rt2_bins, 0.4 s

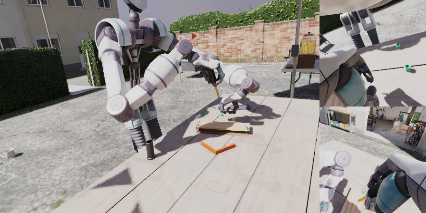R 556 14 1099, -1 37 -93, 98 18 6, 25, tips 23 36 153, 33 79 153, 8 82 153. L 545 238 817, -13 9 -99, 90 42 -8, 1, tips 24 -43 133, 27 -74 136, 9 -54 93. Base. Camera 1056 -1065 1352, -61 73 -31, 78 61 -11

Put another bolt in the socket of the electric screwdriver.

0 128 128 128 128 128 128 235 128 128 128 128 128 128 128 128 128 126 125 115 116 117 83 252 128 128 128 128 128 128 128 128 128 128 128 128
